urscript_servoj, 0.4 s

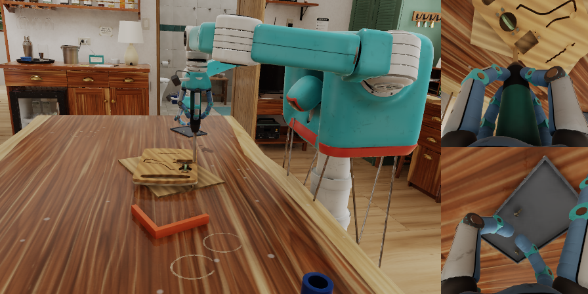R joints 42 85 -58 90 -87 63 -15, 437 -514 794, 9 8 -99, -87 -49 -12, 8, tips 0 -10 111, 94 0 110, 0 11 111, -96 0 108. L joints 98 15 -75 79 -86 89 85, 423 -57 942, 0 0 -100, 100 4 0, 24, tips 0 19 122, 16 0 122, 0 -19 123, -22 0 123. Torso joints 397. Base. Camera 477 953 1166, -12 -95 -30, -99 12 5
servoj([0.7362, 1.4769, -1.0073, 1.5742, -1.5202, 1.1081, -0.2693]) # right
rq_move(240) # right
set_thumb([0.000, -0.010, 0.111]) # right
set_index([0.094, 0.000, 0.110]) # right
set_middle([0.000, 0.011, 0.111]) # right
set_ring([-0.096, 0.000, 0.108]) # right
servoj([1.7083, 0.2673, -1.3024, 1.3807, -1.4939, 1.5567, 1.4902]) # left
rq_move(206) # left
set_thumb([0.000, 0.019, 0.122]) # left
set_index([0.016, 0.000, 0.122]) # left
set_middle([0.000, -0.019, 0.123]) # left
set_ring([-0.022, 0.000, 0.123]) # left
set_torso([0.397])
set_base([0.000, 0.000, 0.0000])

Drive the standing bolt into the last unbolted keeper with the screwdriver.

set_index([0.097, 0.000, 0.107]) # right
set_ring([-0.096, 0.000, 0.109]) # right
servoj([1.7102, 0.2693, -1.3014, 1.3825, -1.4911, 1.5583, 1.5169]) # left
rq_move(235) # left
set_thumb([-0.001, -0.009, 0.103]) # left
set_index([-0.020, 0.000, 0.092]) # left
set_middle([-0.005, 0.019, 0.094]) # left
set_ring([0.018, 0.000, 0.093]) # left
set_base([0.000, 0.000, 0.0004])
